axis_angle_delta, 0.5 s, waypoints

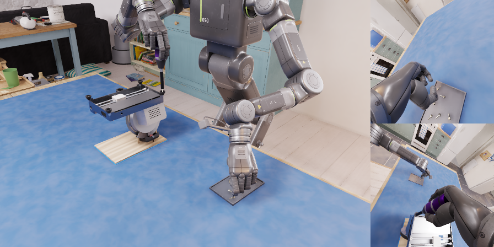R 426 79 336, -6 1 -100, 34 94 -1, 28, tips 16 27 124, 23 70 125, 5 70 125, -10 43 56, -22 42 51. L 496 464 36, 2 3 -100, -70 -71 -4, 4, tips 17 -33 106, 18 -61 108, 6 -43 74, -10 -40 66, -21 -39 60. Base. Camera 1058 834 621, -62 -62 -49, -71 70 0

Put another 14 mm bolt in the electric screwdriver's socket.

right position: -0.1 0.1 0.2; rotation: 0.70 -0.71 0.06 0.6; gripper: 1.3; thumb: 0.2 3.2 -1.3; index: -0.1 -1.6 -0.4; middle: 0.1 -1.6 -0.6; ring: 0.0 0.0 0.1; little: 0.0 0.0 0.0
left position: 0.0 0.0 0.0; gripper: 0.4; thumb: 0.0 0.0 0.0; index: 0.0 0.1 0.0; middle: 0.0 0.0 0.0; ring: 0.0 0.0 0.0; little: 0.1 0.0 -0.1
base: 0.0 0.0 0.0
